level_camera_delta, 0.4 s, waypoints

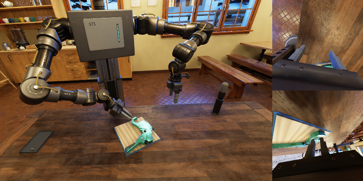R -71 517 589, 72 68 -12, 19 -3 98, 17. L 217 430 656, 0 100 0, 8 0 -100, 80. Base. Camera 572, -2 49 87, 100 5 0

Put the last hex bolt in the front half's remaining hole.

R491470502500500500502 L500500500 B500500500
